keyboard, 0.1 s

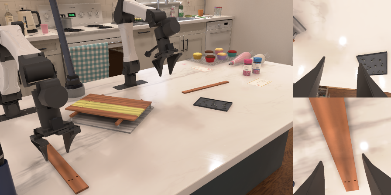R -275 414 617, 19 96 -21, 77 0 64, 59. L 76 321 1099, 20 91 -36, 87 0 49, 51. Camera 1209, -1 37 93, 100 3 0

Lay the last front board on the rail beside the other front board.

R> a1 f6 w1
